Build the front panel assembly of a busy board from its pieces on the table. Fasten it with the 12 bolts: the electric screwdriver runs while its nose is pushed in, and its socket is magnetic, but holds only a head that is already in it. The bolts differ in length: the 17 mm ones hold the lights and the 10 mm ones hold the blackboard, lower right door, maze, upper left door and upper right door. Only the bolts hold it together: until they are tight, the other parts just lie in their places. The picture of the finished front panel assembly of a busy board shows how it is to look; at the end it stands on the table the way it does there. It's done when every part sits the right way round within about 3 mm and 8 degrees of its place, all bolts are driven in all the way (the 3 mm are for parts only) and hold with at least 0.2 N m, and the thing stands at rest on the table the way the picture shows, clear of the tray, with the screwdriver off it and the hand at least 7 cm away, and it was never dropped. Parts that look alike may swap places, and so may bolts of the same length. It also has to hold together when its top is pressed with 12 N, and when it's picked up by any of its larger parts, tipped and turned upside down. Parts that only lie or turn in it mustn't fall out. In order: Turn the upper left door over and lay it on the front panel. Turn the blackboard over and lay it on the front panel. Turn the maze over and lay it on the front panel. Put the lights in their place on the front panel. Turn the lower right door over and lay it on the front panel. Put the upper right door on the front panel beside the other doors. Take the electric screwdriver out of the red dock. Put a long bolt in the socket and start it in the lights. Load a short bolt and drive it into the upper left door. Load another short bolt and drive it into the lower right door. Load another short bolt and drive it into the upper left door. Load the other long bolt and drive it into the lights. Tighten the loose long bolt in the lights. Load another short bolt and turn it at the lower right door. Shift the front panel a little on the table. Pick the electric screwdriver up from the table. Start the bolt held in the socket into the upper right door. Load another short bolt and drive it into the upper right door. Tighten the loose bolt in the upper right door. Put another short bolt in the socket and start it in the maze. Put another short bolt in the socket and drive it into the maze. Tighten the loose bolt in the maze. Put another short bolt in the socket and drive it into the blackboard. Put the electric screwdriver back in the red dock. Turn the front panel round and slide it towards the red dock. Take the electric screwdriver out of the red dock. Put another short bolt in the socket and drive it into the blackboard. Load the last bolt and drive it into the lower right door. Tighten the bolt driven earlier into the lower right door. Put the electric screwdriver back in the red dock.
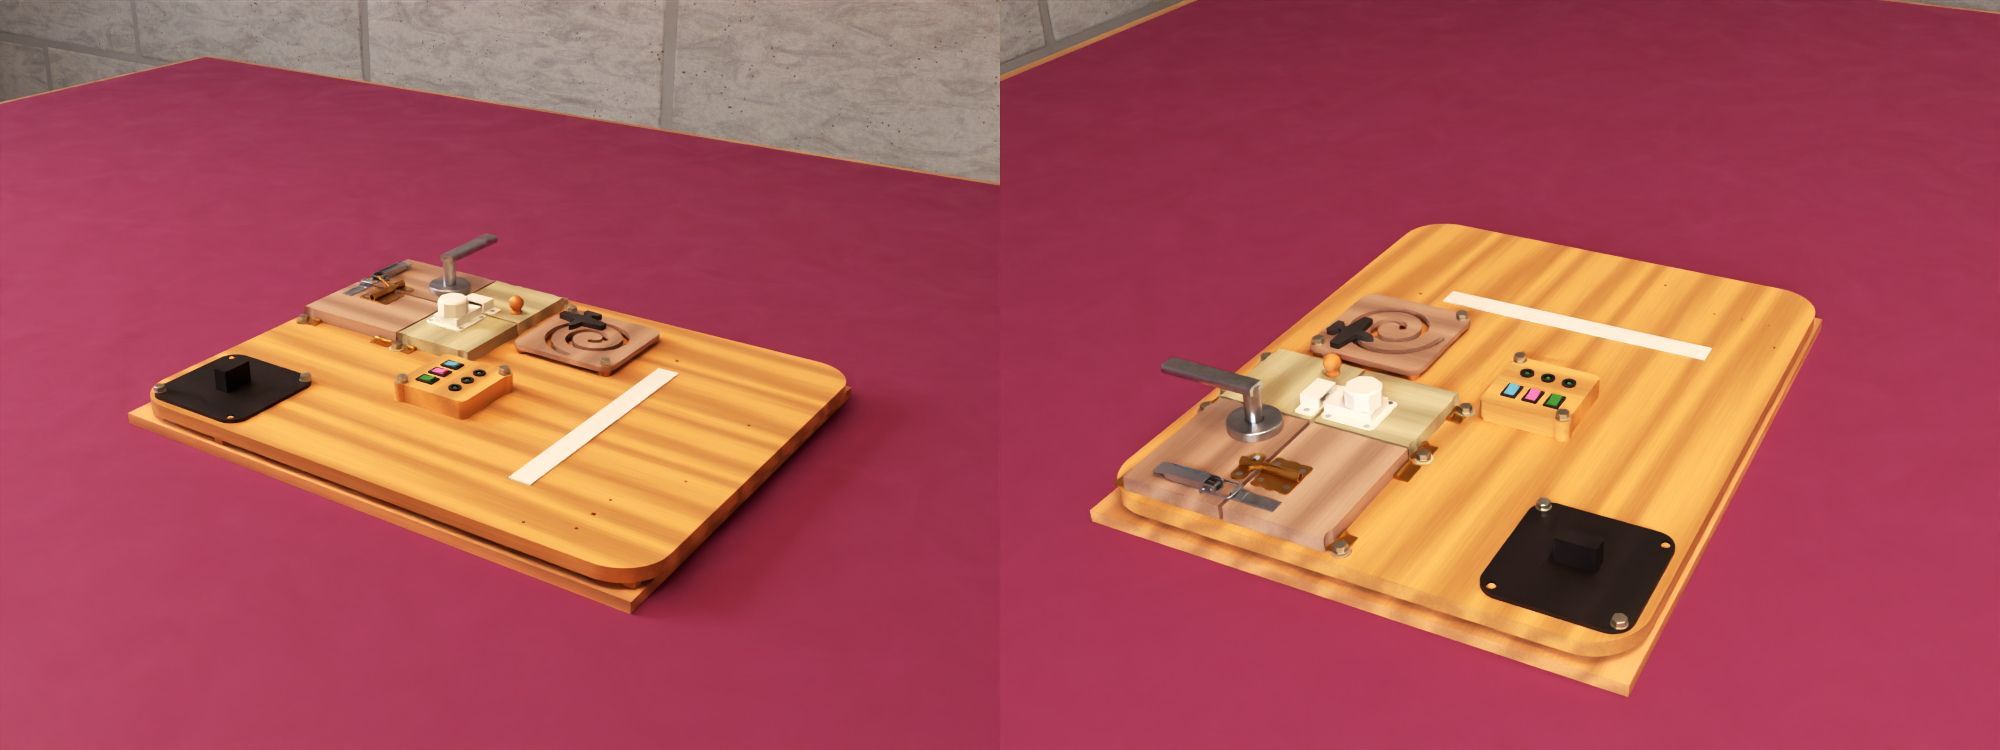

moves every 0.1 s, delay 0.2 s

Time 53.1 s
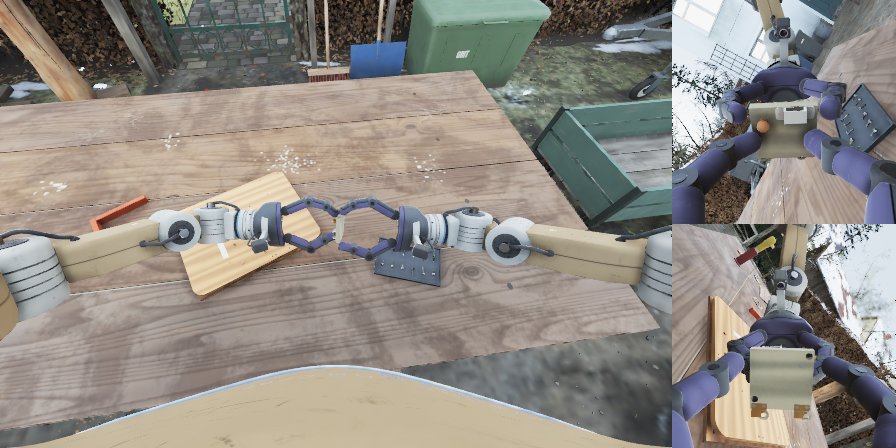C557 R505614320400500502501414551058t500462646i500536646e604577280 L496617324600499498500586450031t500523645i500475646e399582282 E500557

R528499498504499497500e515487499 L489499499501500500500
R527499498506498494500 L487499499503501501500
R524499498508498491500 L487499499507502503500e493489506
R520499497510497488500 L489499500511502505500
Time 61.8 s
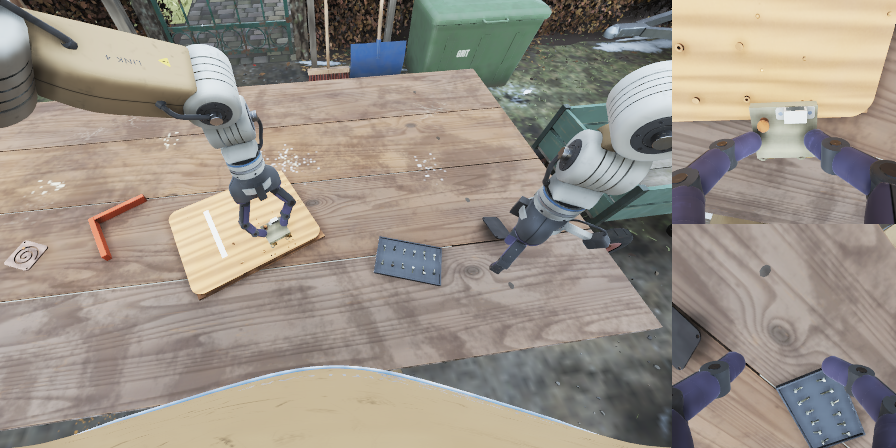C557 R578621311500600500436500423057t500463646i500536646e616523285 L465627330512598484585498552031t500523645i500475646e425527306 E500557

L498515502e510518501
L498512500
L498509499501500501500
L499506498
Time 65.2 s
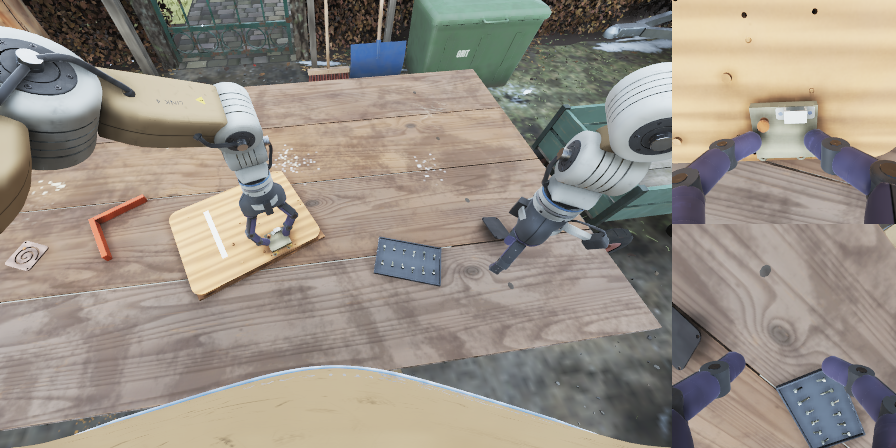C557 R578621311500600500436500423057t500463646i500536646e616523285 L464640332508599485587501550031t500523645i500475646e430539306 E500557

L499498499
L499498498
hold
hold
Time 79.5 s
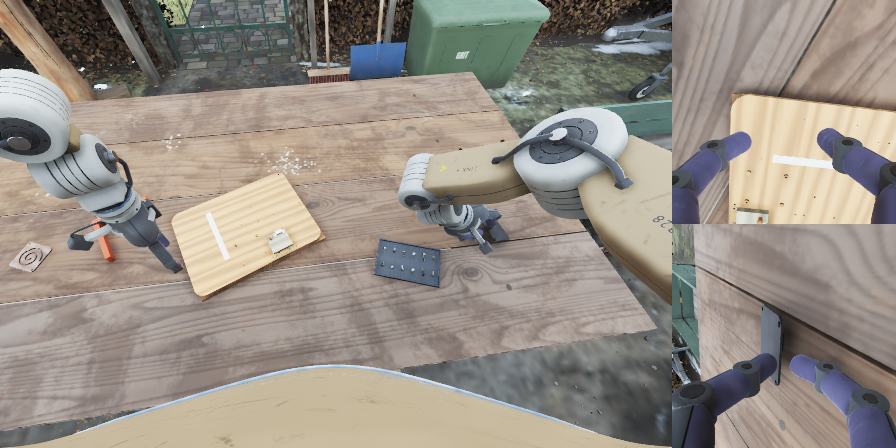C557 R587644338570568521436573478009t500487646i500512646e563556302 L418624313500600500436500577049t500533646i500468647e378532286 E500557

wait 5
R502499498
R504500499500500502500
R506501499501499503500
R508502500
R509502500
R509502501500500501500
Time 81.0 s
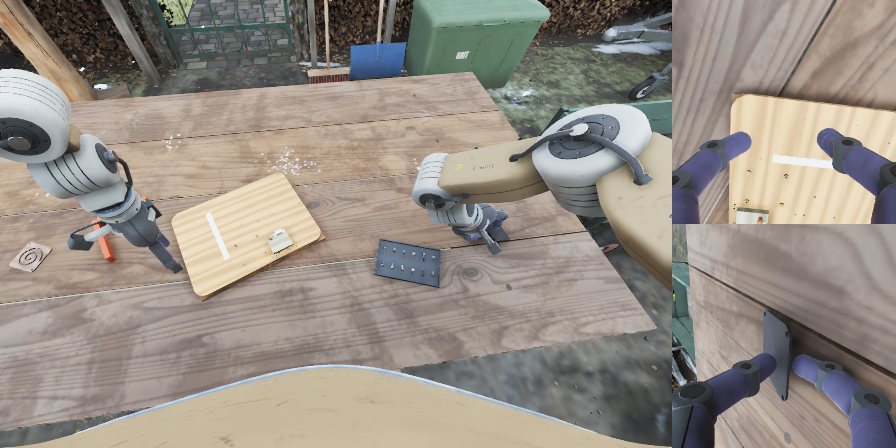C557 R591646339568570522433571478011t500486646i500514647e568555302 L418624313500600500436500577049t500533646i500468647e378532286 E500557

hold
Rt500505500i500495500
Rt500505500i500495500
Rt500505500i500495500
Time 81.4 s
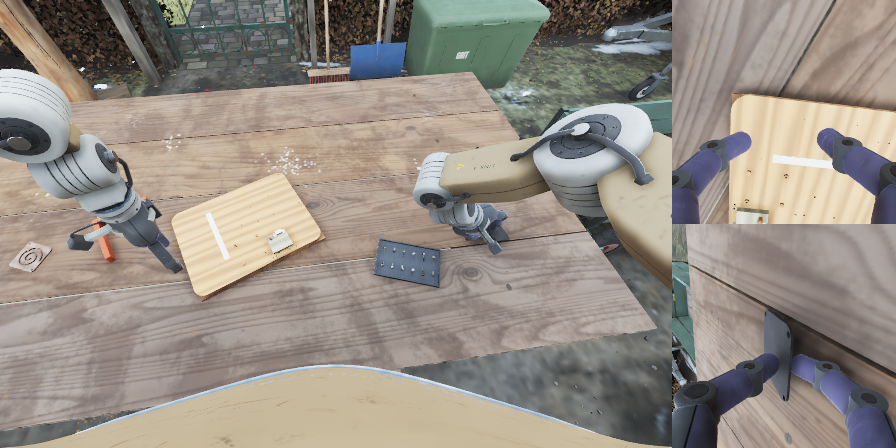C557 R591646339568570522433571478007t500488646i500512647e568555302 L418624313500600500436500577049t500533646i500468647e378532286 E500557

Rt500502499i500497498
Rt500504497i500492495
Rt500507495i500487493
Rt500507496
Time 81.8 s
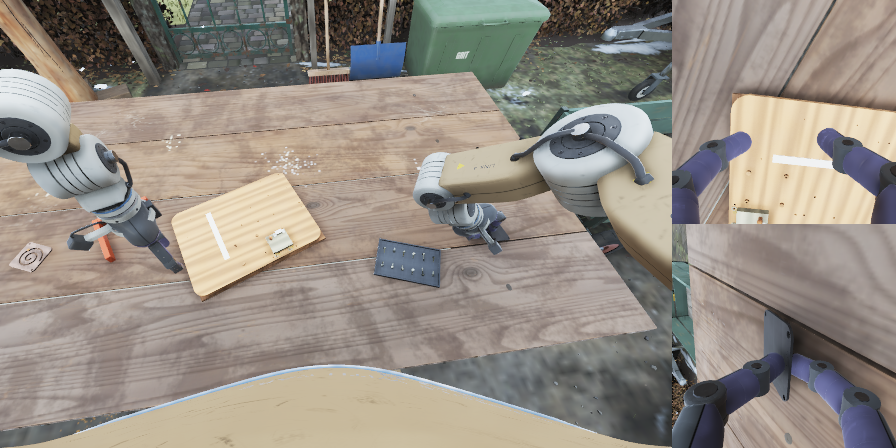C557 R591646339568570522433571478000t500493647i500509648e568555302 L418624313500600500436500577049t500533646i500468647e378532286 E500557

Ri500489495
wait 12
L502499499500500499500
R501497498 L506499499500502496500
R501493498 L512498501500504493500t500499500i500502500
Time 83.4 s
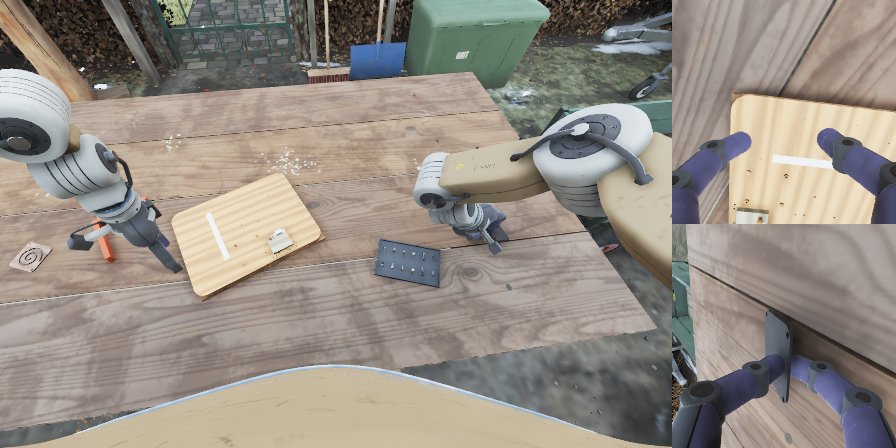C557 R591646339568570522433571478000t500493645i500507646e568555302 L418624313500600500436500577049t500533646i500468647e378532286 E500557

R501485499 L521498503500506488500i500501500
R500477499 L530499504499508483500i500502500
R495471497500501502500i500490496e505474505 L536499505500509479500t500495499i500507498
R488468496500501505500e501465505 L539499505501510477500t500499500i500502500
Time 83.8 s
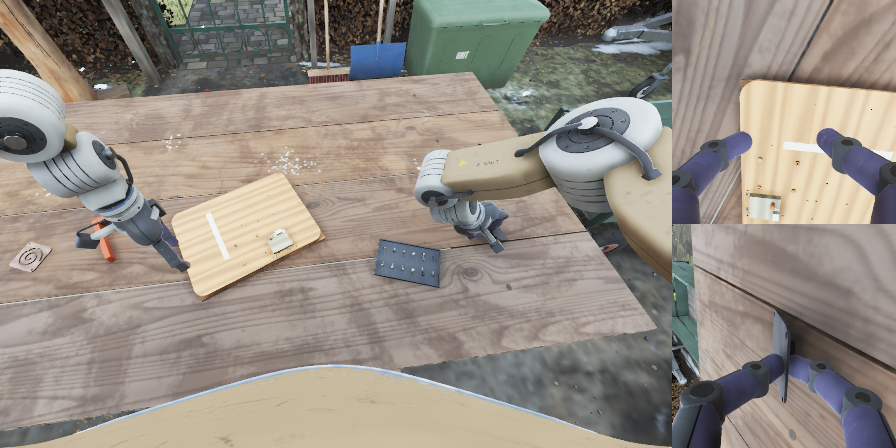C557 R591643339568570523433571478000t500493645i500507646e570552303 L423624314511599499441507580048t500532646i500468647e376533285 E500557

R478472493500503509500e498463503 L540499505502510476500t500496499i500506499
R469477491499504513500 L541499505504510475500t500500501i500500501
R462483490498505516500e498472500 L541499505505509475500i500499500
R458486489498506517500 L541499506506508475500i500500501
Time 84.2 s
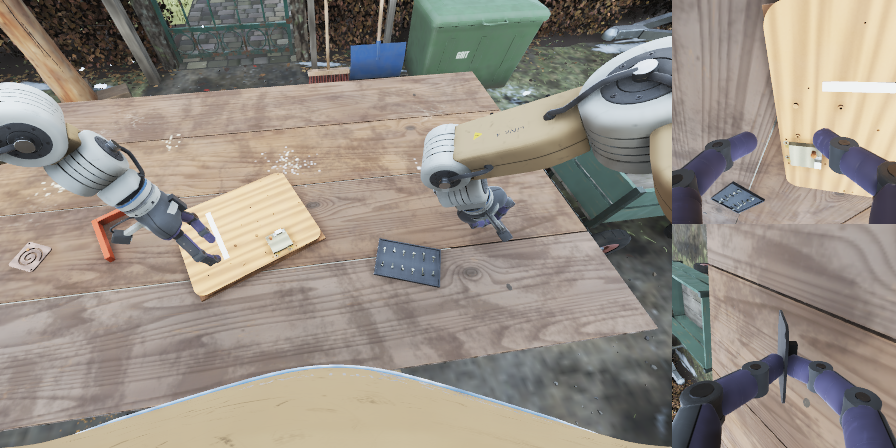C557 R585631338563575522428566480000t500493645i500507646e571539305 L440624316541591495458523588041t500530646i500472646e375538284 E500557

R456488488498506518500e500481499 L541500506507507476500t500499500i500499500
R456489487497507518500 L542502504507507475500t500498500i500502500e507532502
R457488489497507518500e502484497 L541500505509505475500i500501500
R456488489496507518500 L542501505509504476500
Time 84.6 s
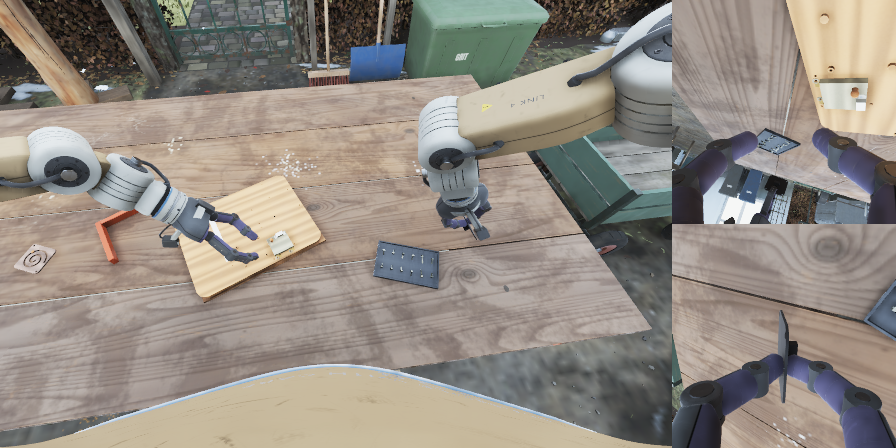C557 R567628333545588516413547485000t500493645i500507646e572531305 L458627319569572494479528594040t500529646i500473647e378549284 E500557

R455485489495507517500e501488498 L542499505510504476500t500499500
R456487488495507517500 L543500504510503475500t500498500i500502500
R460489489495506516500 L541501504510501476500t500494498i500507498
R464490491495506514500 L542502504511500476500t500491498i500512497
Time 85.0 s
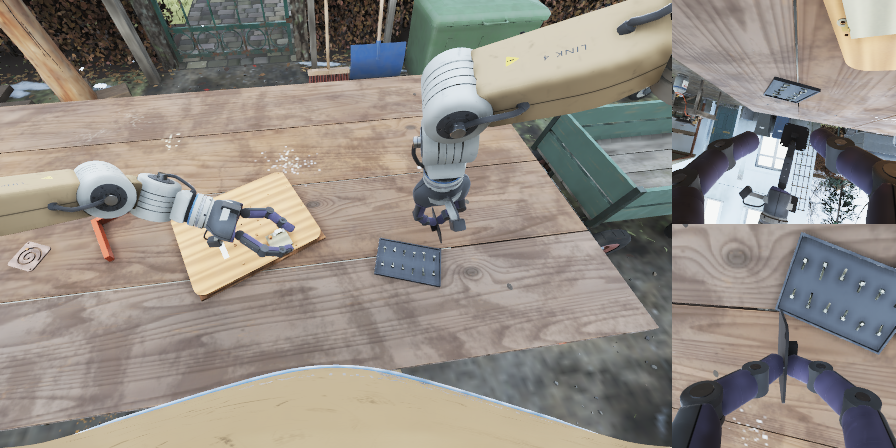C557 R550620329525596510404526492000t500493645i500507646e572522304 L474623321588548495494522597038t500528646i500474647e383560285 E500557

R474493494496504510500 L541501504510498479500t500499500i500500501
R484496495497503507500 L540501503508498483500t500503501i500496501
R493497496 L538500501506498488500i500494502
R499498498 L535499500504498493500
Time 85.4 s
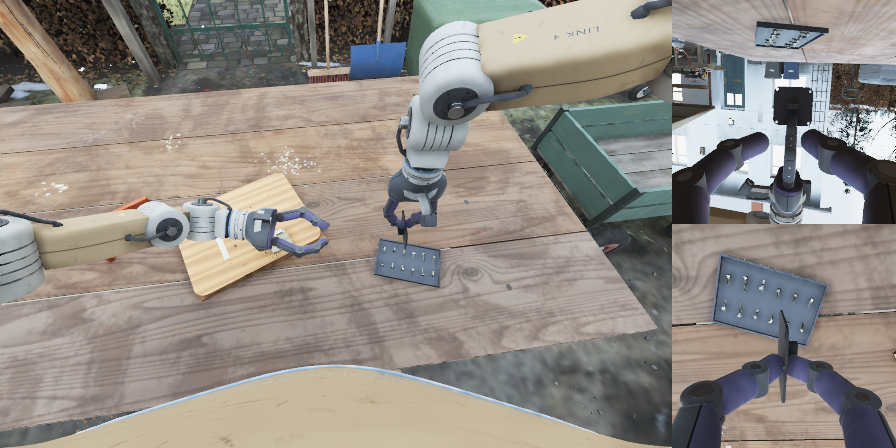C557 R532617325504600502400504500000t500493645i500507646e573522304 L493624324599512497502506600023t500521645i500481645e397577285 E500557

L530499499502499496500
L524499499
L518498499
L512498498
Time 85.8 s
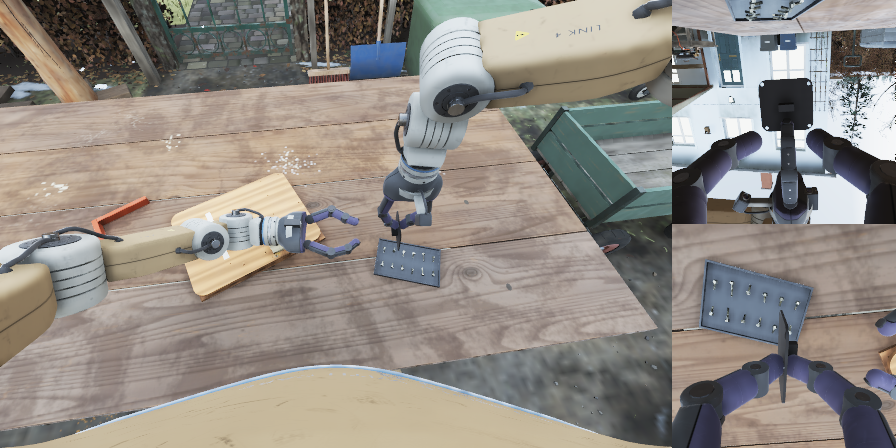C557 R530616325501600500400501501000t500493645i500507646e573523304 L508624324600499498502500600033t500525646i500476647e411585285 E500557

hold
L502499499
L500499499
hold
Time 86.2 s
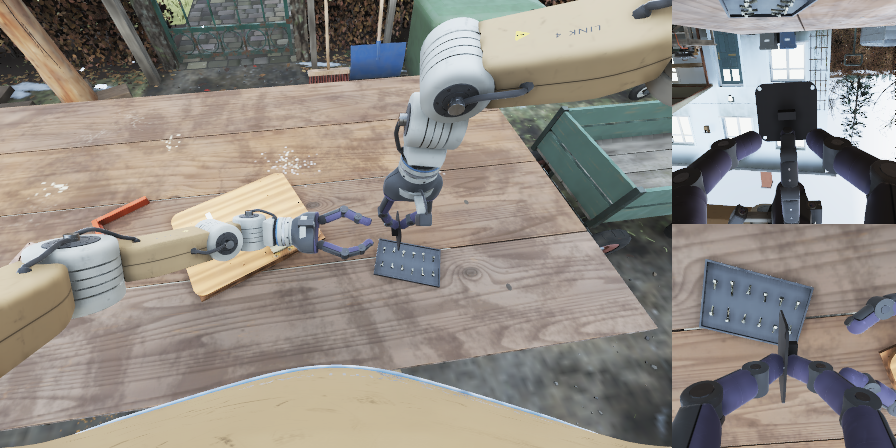C557 R530616325501600500400501501000t500493645i500507646e573523304 L513624324600499499501500600033t500525646i500476647e415585285 E500557

hold
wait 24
L502499499
L506499499500500498500
L510500499499500497500
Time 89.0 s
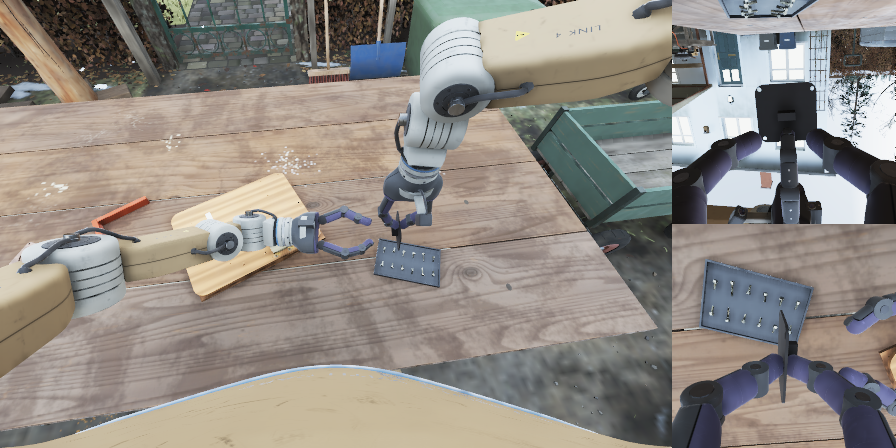C557 R530616325501600500400501501000t500493645i500507646e573523304 L513624324600499499501500600033t500525646i500476647e415585285 E500557

L514500499499500496500
L515500499500500496500
L516499499500500497500
Rt500507497 L515498500499500498500
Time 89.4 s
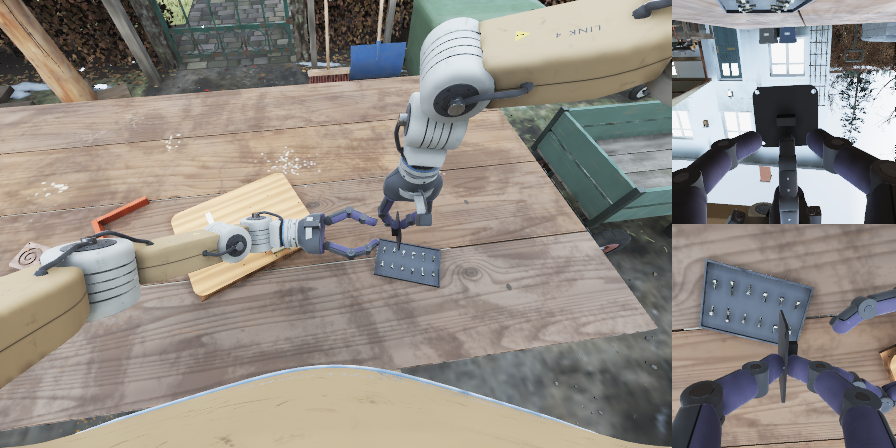C557 R530616325501600500400501501000t500493645i500507646e573523304 L517624324600495499502501600033t500525646i500476647e421587284 E500557

L514498499
L511498498
L507498499
L504498499
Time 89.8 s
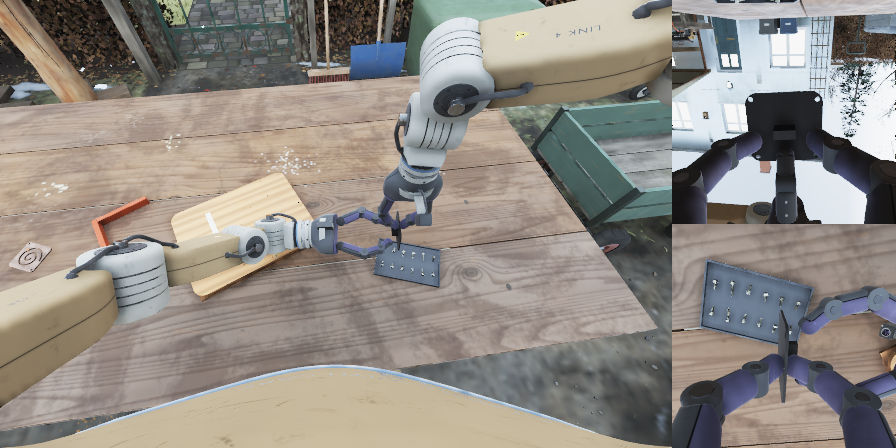C557 R530616325501600500400501501000t500493645i500507646e573523304 L524624324600492498502501600033t500525646i500476647e430588284 E500557

L502498499
hold
hold
Lt500497500i500504500
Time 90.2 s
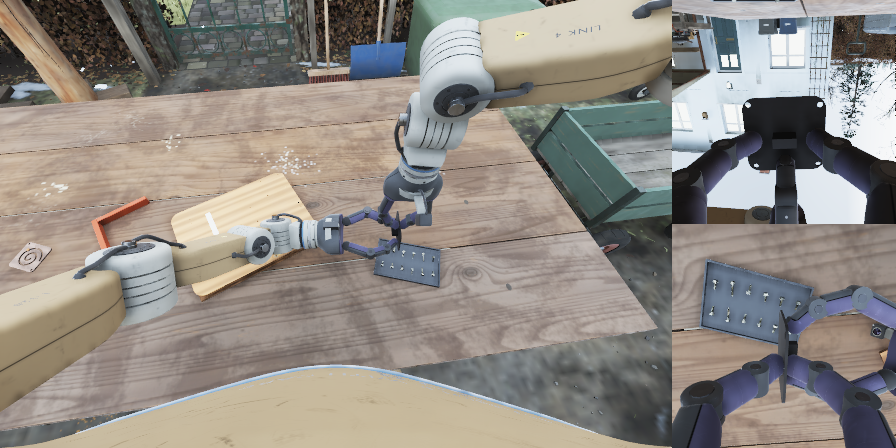C557 R530616325501600500400501501000t500493645i500507646e573523304 L526624325600492498502501600033t500525646i500476647e432588284 E500557

Lt500495500i500506500
hold
Lt500495500i500506500
Lt500495500i500506500
